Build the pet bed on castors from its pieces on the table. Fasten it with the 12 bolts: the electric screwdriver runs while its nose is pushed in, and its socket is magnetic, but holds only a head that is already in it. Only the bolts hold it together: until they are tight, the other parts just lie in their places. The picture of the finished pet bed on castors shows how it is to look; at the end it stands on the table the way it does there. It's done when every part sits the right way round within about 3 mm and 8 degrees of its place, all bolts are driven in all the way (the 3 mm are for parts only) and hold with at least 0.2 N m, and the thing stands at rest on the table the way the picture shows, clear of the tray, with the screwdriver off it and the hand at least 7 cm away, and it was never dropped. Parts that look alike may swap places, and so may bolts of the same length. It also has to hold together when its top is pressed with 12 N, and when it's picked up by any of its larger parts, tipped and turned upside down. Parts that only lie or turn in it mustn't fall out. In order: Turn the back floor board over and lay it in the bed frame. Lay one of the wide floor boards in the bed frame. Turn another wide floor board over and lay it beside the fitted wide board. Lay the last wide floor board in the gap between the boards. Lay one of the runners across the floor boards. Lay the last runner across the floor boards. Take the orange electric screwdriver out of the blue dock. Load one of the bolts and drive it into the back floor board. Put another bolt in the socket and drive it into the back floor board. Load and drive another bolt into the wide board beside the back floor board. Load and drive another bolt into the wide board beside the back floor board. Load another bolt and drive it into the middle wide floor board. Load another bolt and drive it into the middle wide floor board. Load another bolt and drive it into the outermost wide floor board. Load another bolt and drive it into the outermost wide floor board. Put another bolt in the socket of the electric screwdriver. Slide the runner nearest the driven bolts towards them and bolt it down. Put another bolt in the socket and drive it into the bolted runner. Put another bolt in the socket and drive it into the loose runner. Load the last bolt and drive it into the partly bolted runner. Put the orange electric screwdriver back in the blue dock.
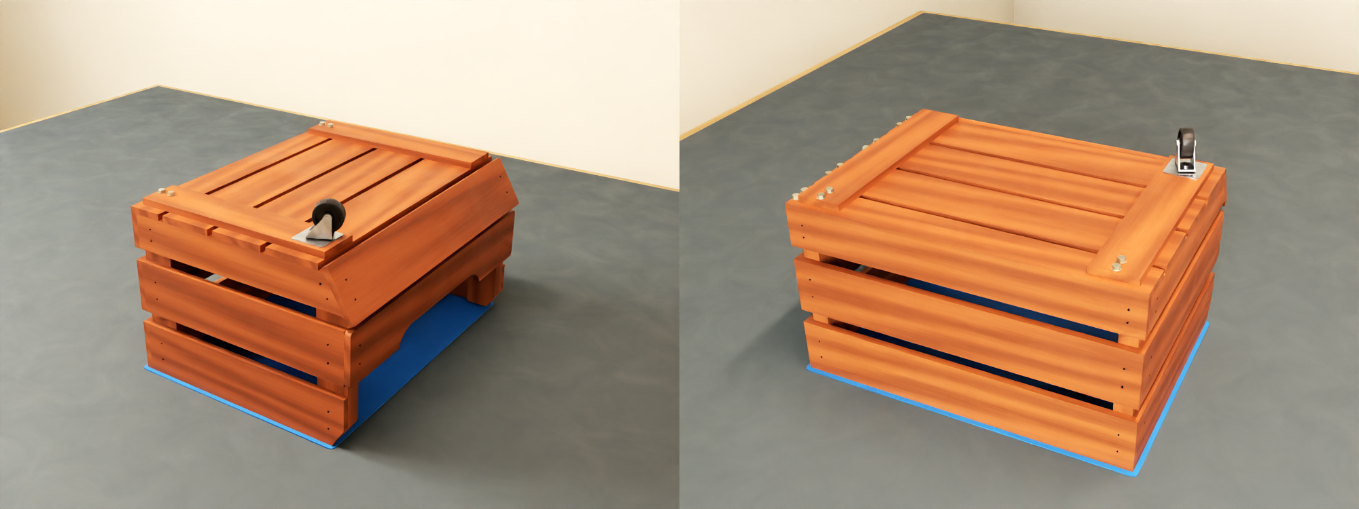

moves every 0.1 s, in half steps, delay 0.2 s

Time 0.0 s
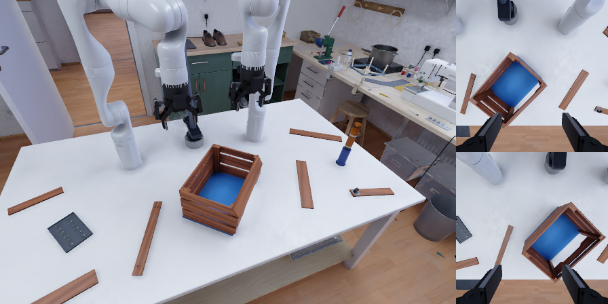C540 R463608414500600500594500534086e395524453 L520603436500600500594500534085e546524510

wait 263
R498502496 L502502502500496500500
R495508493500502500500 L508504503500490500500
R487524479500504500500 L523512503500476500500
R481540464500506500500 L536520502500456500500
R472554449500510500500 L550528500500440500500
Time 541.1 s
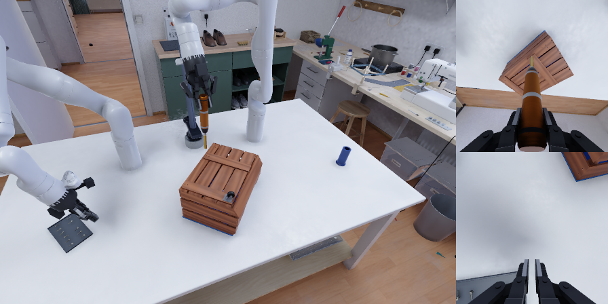C540 R380681374526596509575486435009e339548419 L485601442522588457589501546030e536524513

R445534481486484532500 L533512554
R470528488493490521500 L520514534
R490520497 L510512515
R498512502499498504500 L503508506
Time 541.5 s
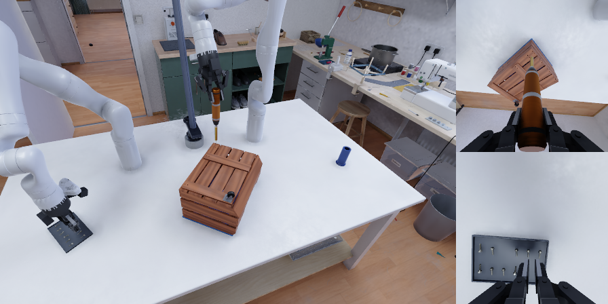C540 R367689370503600501583498445009e349545414 L493603454522588458588500547030e545523522

R502506502498500502500
R502502500
hold
hold
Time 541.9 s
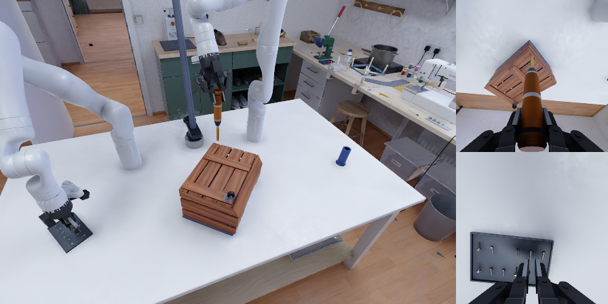C540 R367690371501600500584499445009e350546413 L493604455522588458588500547030e545523523

hold
hold
hold
hold
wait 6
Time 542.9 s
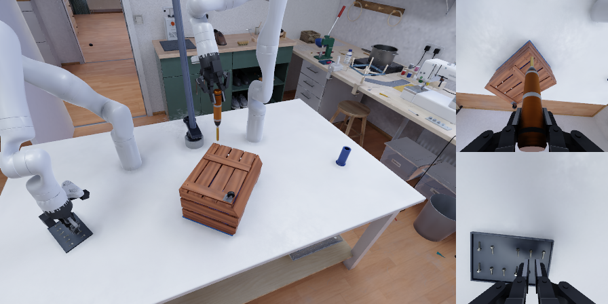C540 R367690371501600500584499445009e350545413 L493604454522588458588500547030e545523522

hold
hold
hold
hold
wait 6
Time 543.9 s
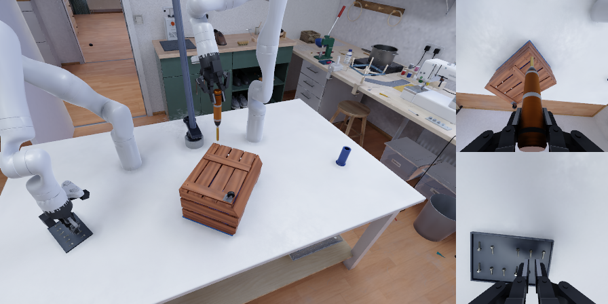C540 R367690371501600500584499445009e350545413 L493604454522588458588500547030e545523522

hold
hold
hold
hold
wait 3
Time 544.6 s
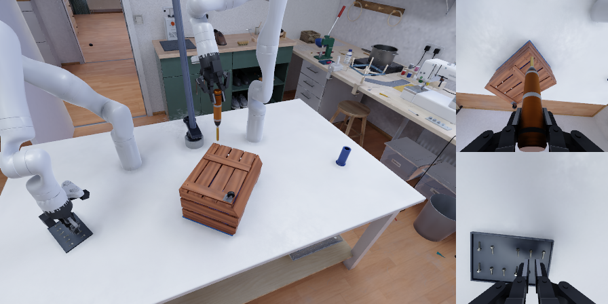C540 R367690371501600500584499445009e350545413 L493604454522588458588500547030e545523522

hold
hold
hold
hold
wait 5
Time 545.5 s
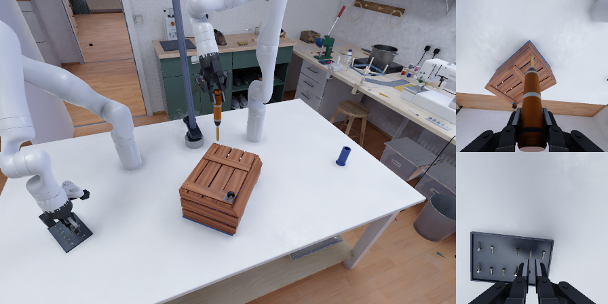C540 R367690371501600500584499445009e350545413 L493604454522588458588500547030e545523522

hold
hold
hold
hold
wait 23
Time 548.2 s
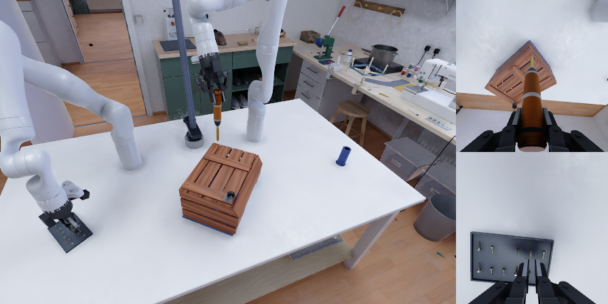C540 R367690371501600500584499445009e350545413 L493604454522588458588500547030e545523522

hold
hold
hold
hold
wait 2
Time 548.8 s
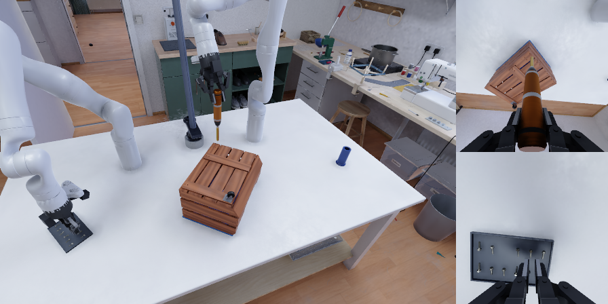C540 R367690371501600500584499445009e350545413 L493604454522588458588500547030e545523522

hold
hold
hold
hold
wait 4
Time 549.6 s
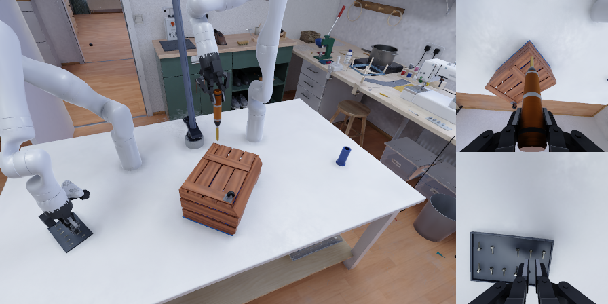C540 R367690371501600500584499445009e350545413 L493604454522588458588500547030e545523522

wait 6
R500502500
R498510502500502500500 L500502500
R496516502500504500500 L500504498
R498518502500504500500 L500506498
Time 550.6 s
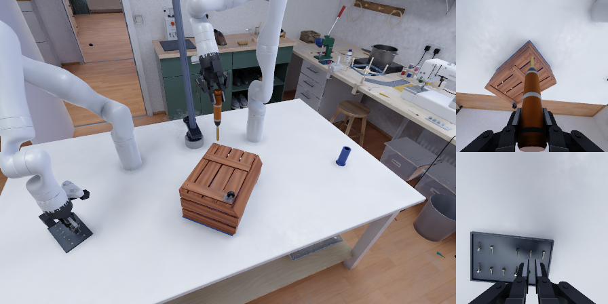C540 R367690370501600500584499445009e350546413 L493604454522588458588500547030e545523522

R500516498500504500500 L500506500
R500514500
R498508500 L500504500
R500504502 L502504500
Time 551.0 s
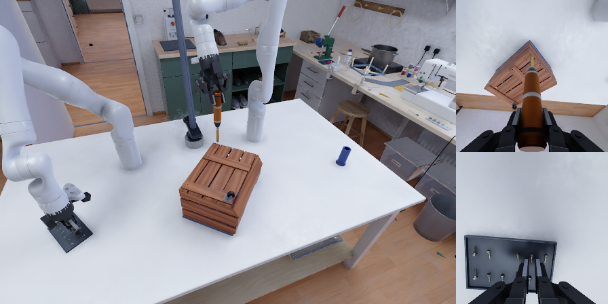C540 R366694371501600500582500442009e350548410 L493606454522588458588500547030e545523522

R500504502 L502504500
R500506502
R500506502
hold
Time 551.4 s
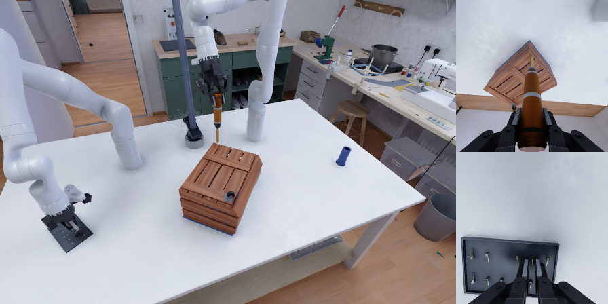C540 R366695371501600500582500443009e350548409 L493607454522588458588500547030e545523522

hold
hold
hold
R500504502500500500500
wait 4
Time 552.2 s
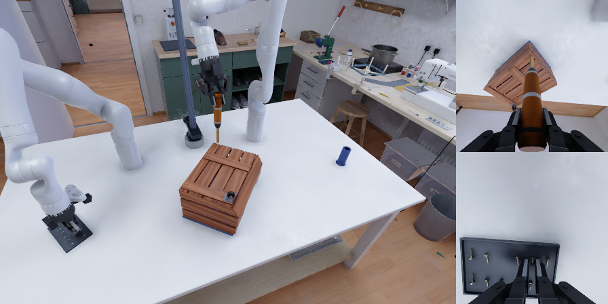C540 R366696371500600500582500443009e351548409 L493607454522588458588500547030e545523522

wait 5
L498500500
L498502500
L498504502
L500506502
L500506500
L500504502
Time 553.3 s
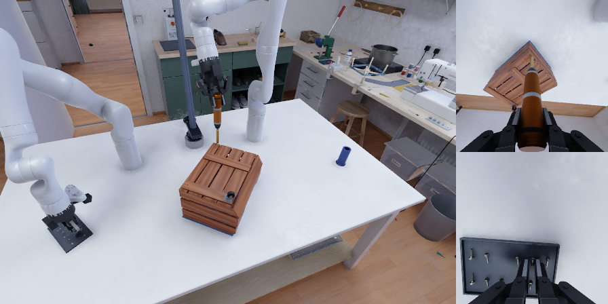C540 R366696371500600500582500443009e351548409 L493608454522588458588500547030e545523522

L500508502
L500510502
L502510502
hold
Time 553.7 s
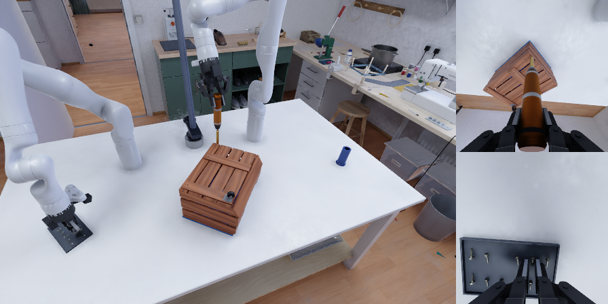C540 R366696371500600500582500443009e351548409 L493608454522588458588500547030e545523522

L502508502
hold
hold
hold
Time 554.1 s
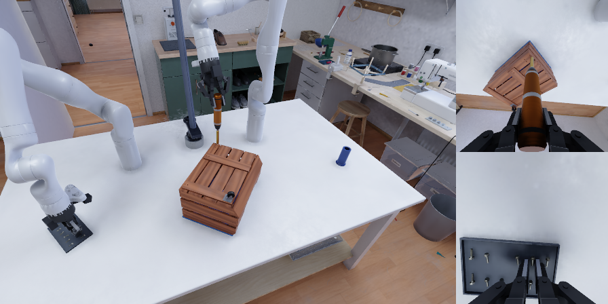C540 R366696371500600500582500443009e351548409 L493609455522588457588500547030e545523522

hold
hold
hold
hold
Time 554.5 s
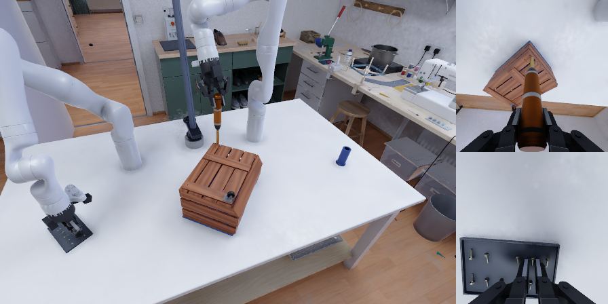C540 R366696371500600500582500443009e351548409 L493609455522588457588500547030e545523522

hold
hold
hold
hold
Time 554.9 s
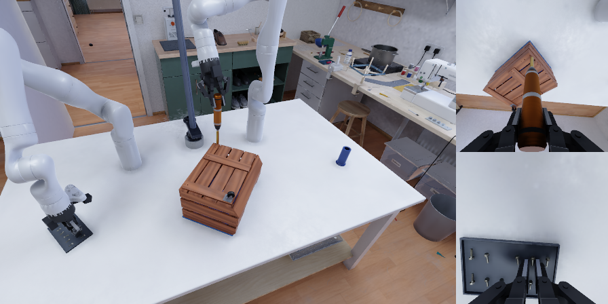C540 R366696371500600500582500443009e351548409 L493609455522588457588500547030e545523522

hold
hold
hold
hold
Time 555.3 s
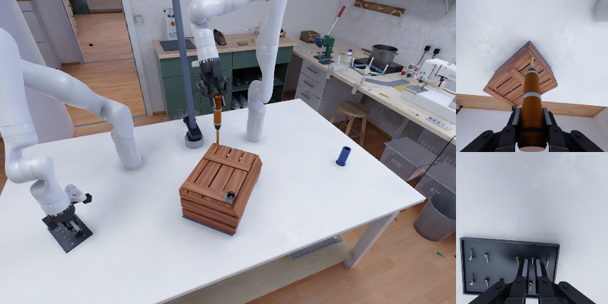C540 R366696371500600500582500443009e351548409 L493609455522588457588500547030e545523522

hold
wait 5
R500504502500500500495
hold
R500504500500500500492
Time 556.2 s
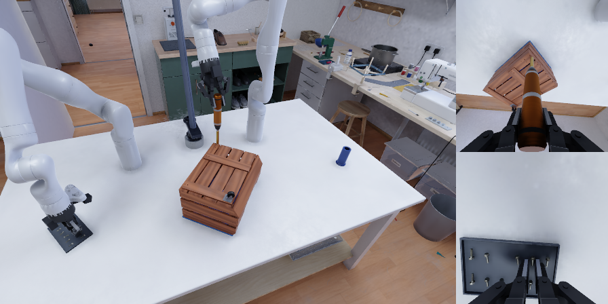C540 R366696371500600500582500443009e351548409 L493609455522588457588500547030e545523522

hold
hold
hold
hold
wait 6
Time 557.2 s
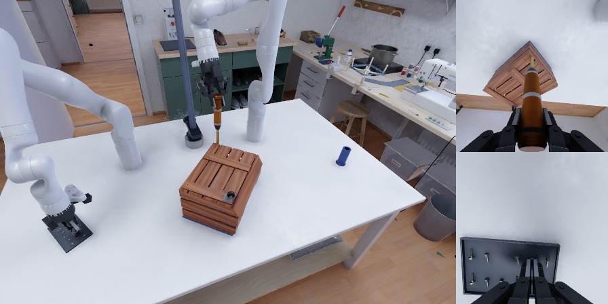C540 R366696371500600500582500443002e351548409 L493609455522588457588500547030e545523522

hold
R500504502500500500506
hold
hold
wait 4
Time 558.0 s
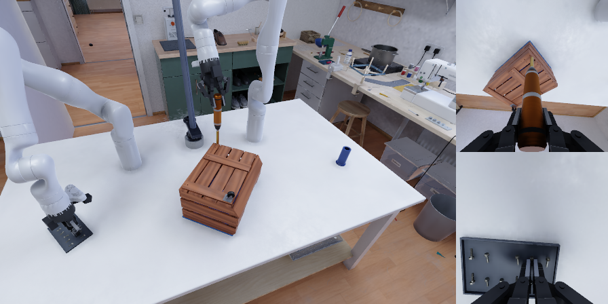C540 R366696371500600500582500443002e351548409 L493609455522588457588500547030e545523522

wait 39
R500502502
R500500502 L500502500
R500492502 L500498500
R504482503502502498500 L500494498
R519472506503506492500 L500492498
R543466509508508481500 L500490498
